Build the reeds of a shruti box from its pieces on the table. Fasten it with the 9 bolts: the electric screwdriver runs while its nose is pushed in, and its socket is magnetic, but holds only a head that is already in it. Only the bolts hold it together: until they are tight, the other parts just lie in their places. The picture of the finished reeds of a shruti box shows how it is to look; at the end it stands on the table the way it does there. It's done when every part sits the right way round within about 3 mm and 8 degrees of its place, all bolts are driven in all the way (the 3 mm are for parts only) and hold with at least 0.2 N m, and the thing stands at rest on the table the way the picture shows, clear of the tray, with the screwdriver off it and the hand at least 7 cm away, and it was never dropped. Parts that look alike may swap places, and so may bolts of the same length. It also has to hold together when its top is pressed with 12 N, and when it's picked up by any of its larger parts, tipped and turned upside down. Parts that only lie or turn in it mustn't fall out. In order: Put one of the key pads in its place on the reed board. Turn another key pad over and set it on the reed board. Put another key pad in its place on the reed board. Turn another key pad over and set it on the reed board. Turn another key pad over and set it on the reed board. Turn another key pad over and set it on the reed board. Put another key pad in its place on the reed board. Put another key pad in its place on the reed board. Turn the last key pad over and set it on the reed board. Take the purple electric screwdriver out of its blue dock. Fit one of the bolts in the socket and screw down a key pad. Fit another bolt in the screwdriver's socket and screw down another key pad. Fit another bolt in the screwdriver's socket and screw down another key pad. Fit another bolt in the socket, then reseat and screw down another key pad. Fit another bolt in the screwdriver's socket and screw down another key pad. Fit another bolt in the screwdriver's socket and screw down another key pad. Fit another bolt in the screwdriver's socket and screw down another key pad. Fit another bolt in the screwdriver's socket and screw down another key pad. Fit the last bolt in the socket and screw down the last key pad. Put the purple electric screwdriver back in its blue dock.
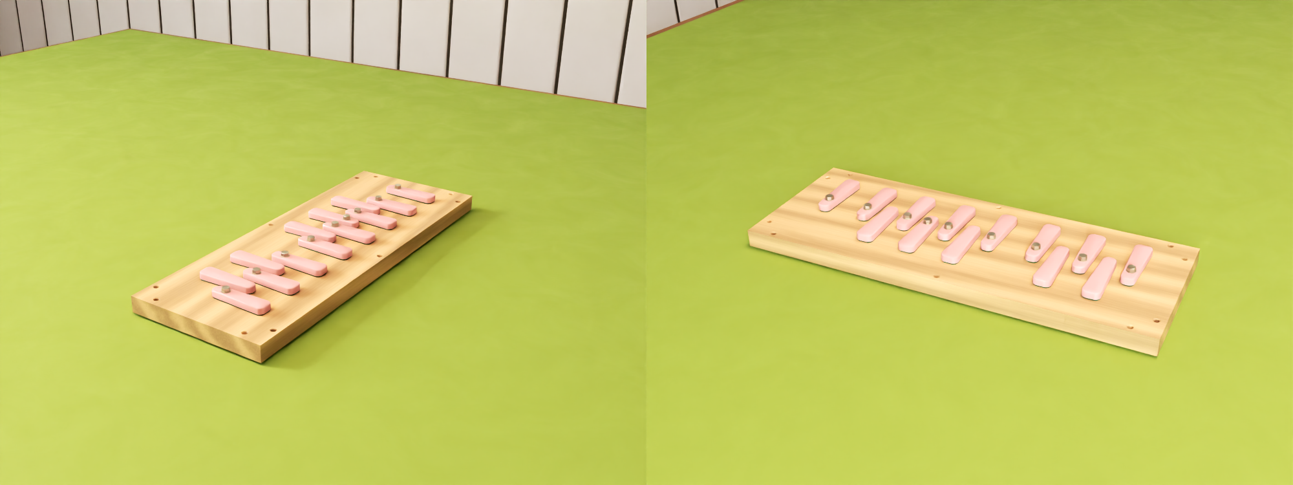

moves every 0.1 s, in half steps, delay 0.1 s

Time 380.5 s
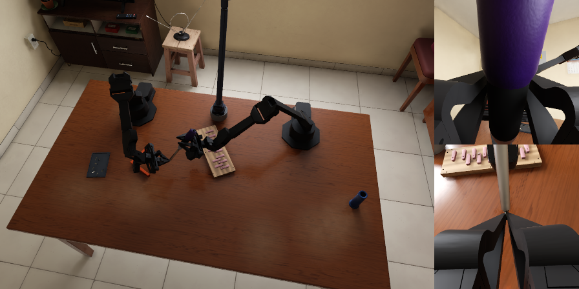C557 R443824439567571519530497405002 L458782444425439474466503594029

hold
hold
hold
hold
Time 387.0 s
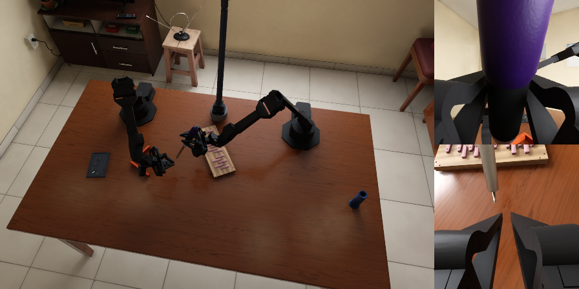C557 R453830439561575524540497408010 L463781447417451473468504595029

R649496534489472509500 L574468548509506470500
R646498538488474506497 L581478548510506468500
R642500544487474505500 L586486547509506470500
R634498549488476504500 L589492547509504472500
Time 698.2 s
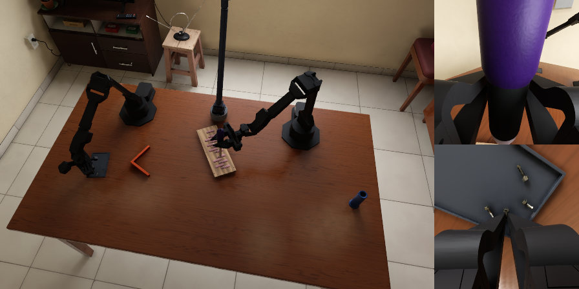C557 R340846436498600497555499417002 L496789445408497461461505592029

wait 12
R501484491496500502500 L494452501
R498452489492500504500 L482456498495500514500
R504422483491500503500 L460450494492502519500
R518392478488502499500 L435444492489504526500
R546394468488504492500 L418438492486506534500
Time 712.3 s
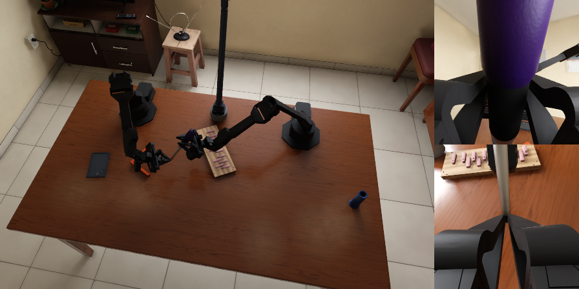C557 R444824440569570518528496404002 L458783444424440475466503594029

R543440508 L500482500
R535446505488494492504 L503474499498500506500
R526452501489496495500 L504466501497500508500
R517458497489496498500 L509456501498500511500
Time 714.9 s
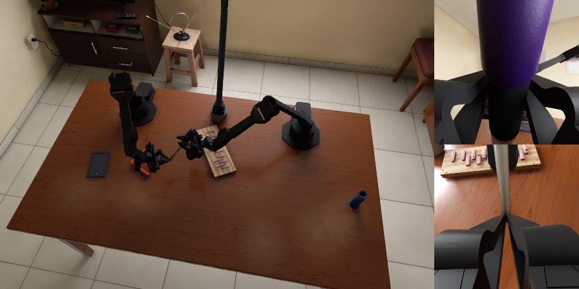C557 R444824440568572517529496404008 L458782444425439475466503594029

hold
hold
hold
hold
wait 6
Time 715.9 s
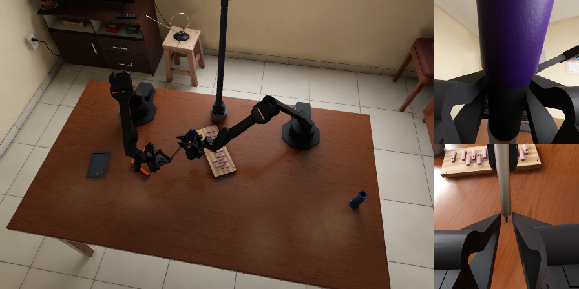C557 R444823440568572517529496404013 L458782444425439475466503594029

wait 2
R507466493 L509450501
R500482493492500497500 L514440505
R491504492497500498503 L522426508
R504518491497498501500 L527418516498502506500
R531526494498494503494 L531408529500504500500
R571522503495490507494 L535410544504508491500
R615512516493482510496 L540426559506510480500
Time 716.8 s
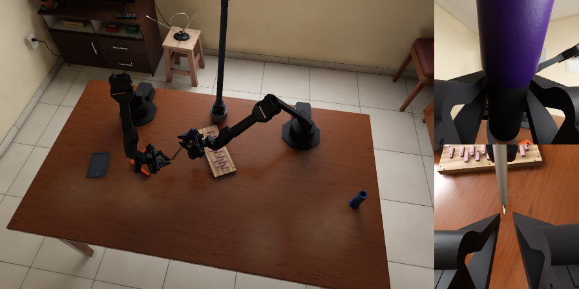C557 R444828439566573518530496405008 L460781445422443474467503594029

R645504532490478510500 L547442569506512473500
R654500545490478510497 L556454570509512470500
R647498550489480509500 L566466570507510468500
R639498552490482508497 L574478568508510467500
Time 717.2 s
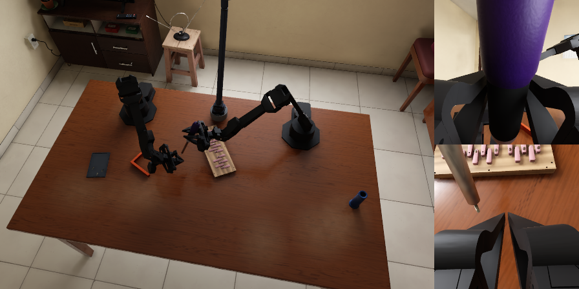C557 R465831445559577524540497409003 L466781454410462476473504596029

R634498556488482506500 L580488567507508468500
R630496558488484504500 L586496566507508468500
R618498557489486502500 L581500558505508475500
R603500551490488500500 L571502549504506481500
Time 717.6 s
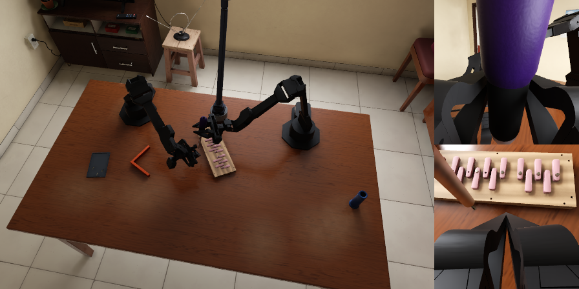C557 R485834455552581526549496413000 L477787464403486478478505597029

R577508540 L553508536501504488500
R552512526495496497500 L535514527
R533510515497498498500 L519508518499502502500
R522504508 L511494512
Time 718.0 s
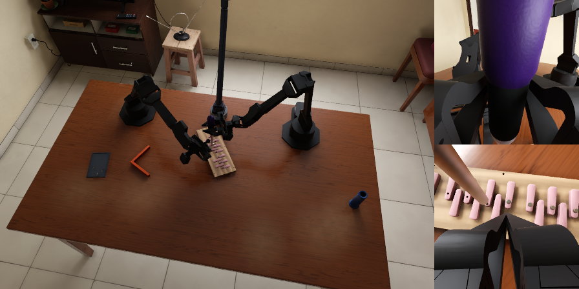C557 R495838463550582527553495415000 L485794469402498480480505598029

L504488508
hold
hold
R512486501
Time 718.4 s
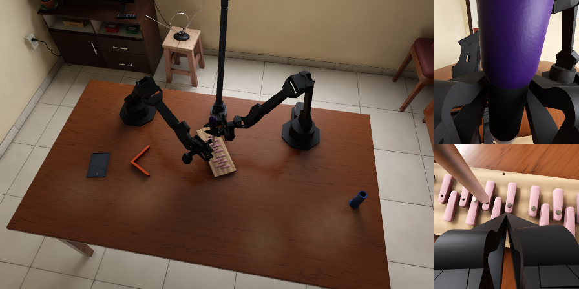C557 R496840463550583527553495415000 L486796470402497480480505598029

L498478506
hold
hold
hold
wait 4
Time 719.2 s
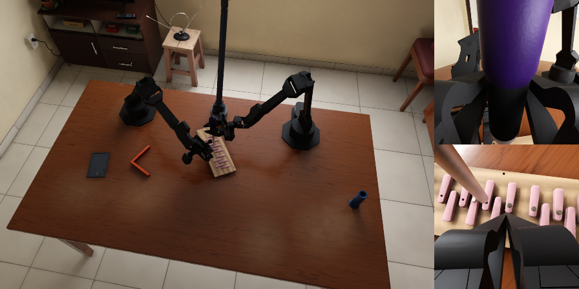C557 R496840463550583527553495415000 L486796470402497480480505598029

hold
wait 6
R512486501 L499478504
R512490501 L500480507
R512496501 L500484510
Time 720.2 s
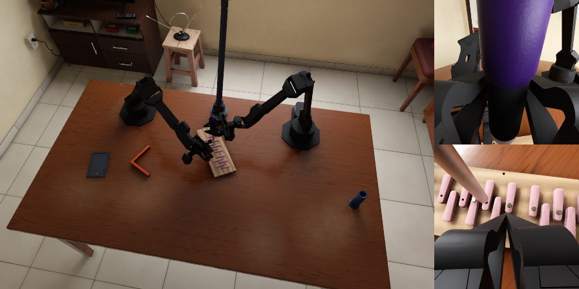C557 R496840463550583527553495415000 L486796470402498480480505598029

R512502501 L499486512
R512504501 L500488514
R511504502 L499488512
R511500502 L500486510
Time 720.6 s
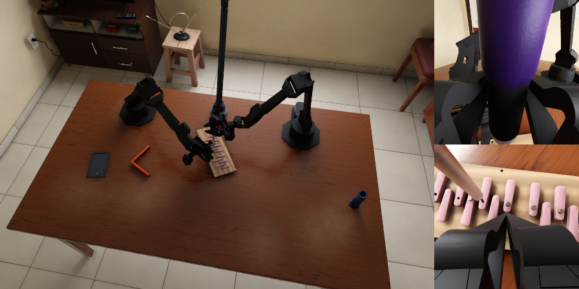C557 R497842463550583526553495415000 L486797471402497480480505598029

hold
R509496504 L499482504
R509496504499498497500
hold
hold
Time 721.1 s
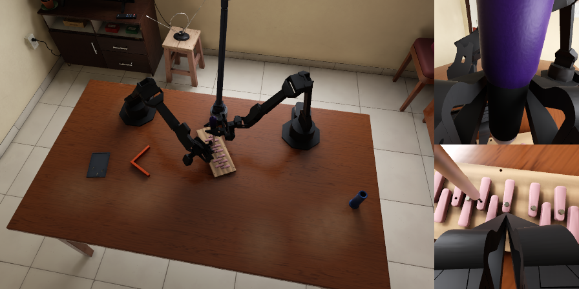C557 R497842463551582526553495415000 L487798471402497480480505598029

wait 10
L497476501
L496474499
L493472495
L490470493
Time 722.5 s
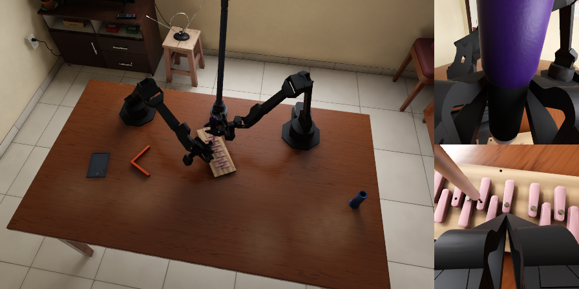C557 R497842463551582526553495415000 L487798472402498481481505598029

hold
L492468490499498509500
hold
hold
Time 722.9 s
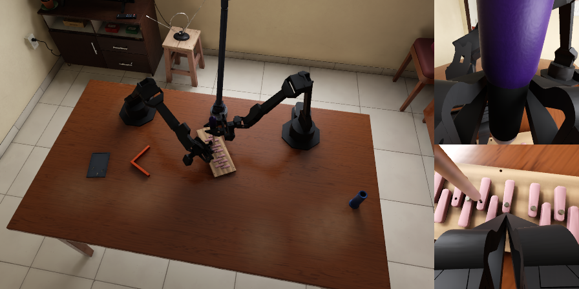C557 R497842463551582526553495415000 L486798471402498481481505598029

hold
hold
hold
hold
hold
L495468494
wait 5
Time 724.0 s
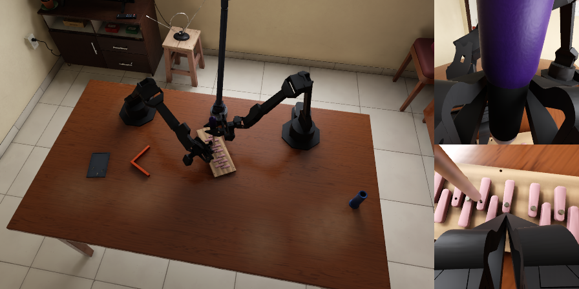C557 R497842463551582526553495415000 L486798471402498481481505598029

hold
L495470494
L493472495
L493474495
hold
L495472497
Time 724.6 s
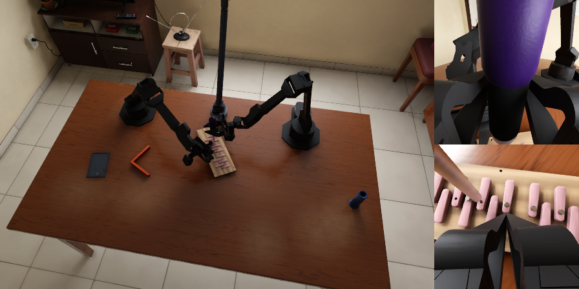C557 R497842463551582526553495415000 L486799471402498481480505598029

hold
hold
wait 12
L495472497
hold
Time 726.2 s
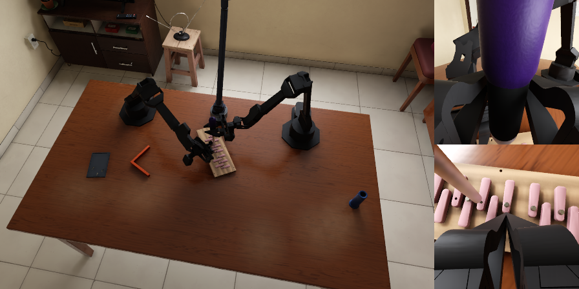C557 R497842463551582526553495415000 L486799471402498480480505598029

hold
L495472497
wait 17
L497474498
L498478499
L501482503
L502484504
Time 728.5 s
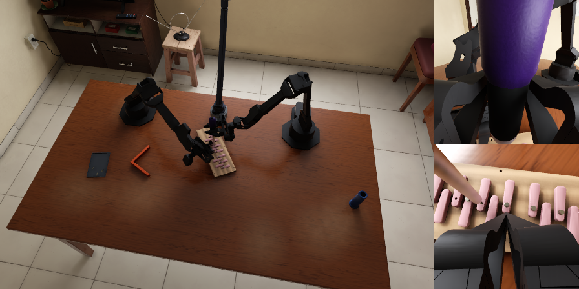C557 R497842463551582526553495415000 L486799471402498480480505598029

L504486505
L503486507
L501486506
L499486504
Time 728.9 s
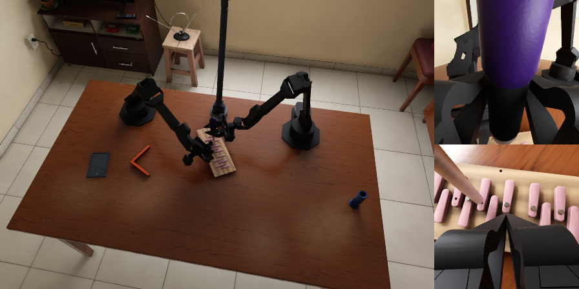C557 R497842463551582526553495415000 L487800471402497480480505598029

hold
hold
hold
hold
hold
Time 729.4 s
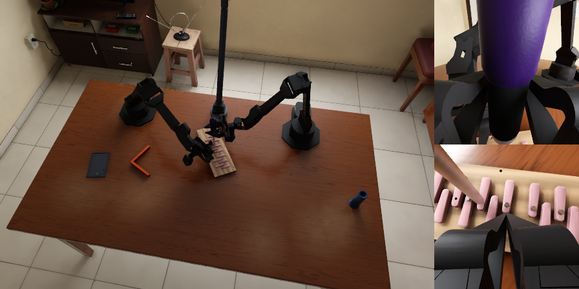C557 R497842463551582526553495415000 L487800471402497480480505598029

hold
hold
hold
hold
hold
hold
hold
hold
hold
hold
hold
hold
L499482504
hold
hold
L500482507
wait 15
L500484507
hold
hold
L500486510
hold
hold
hold
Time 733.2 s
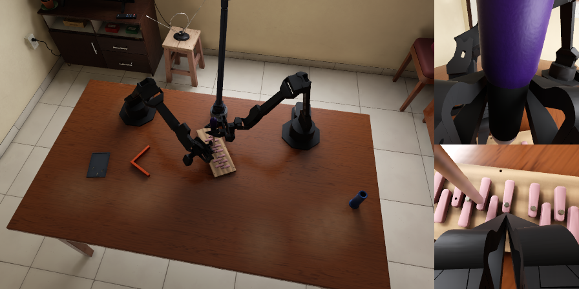C557 R497842463551582527553495415000 L487801472402496480479505598029

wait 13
R507496505
L500492507499502502500
R505498506 L500498507
R504500505 L500510507501502498500
R504502505499498502500 L501518506501502496500
R501504506 L501526506502502494500
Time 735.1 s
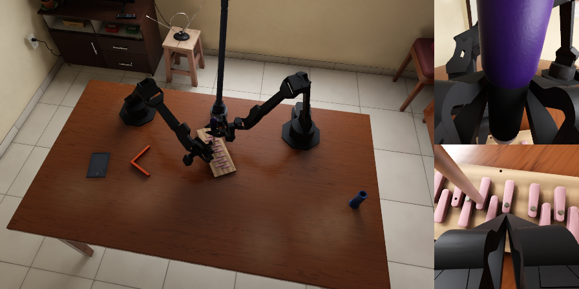C557 R497842463551582527553495415000 L487801472402496480480506598029

R501506506 L501528506503502492500
L501528506503500492500
hold
hold
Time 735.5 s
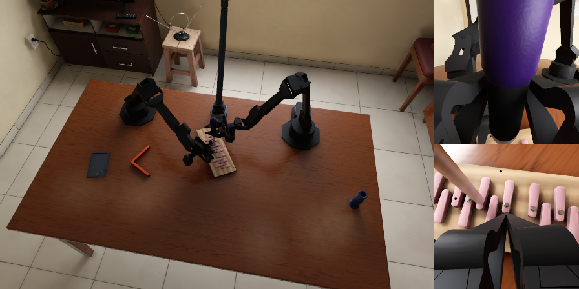C557 R497842463551582527553495415000 L487802472402496480479505598029

L502526508
hold
hold
hold
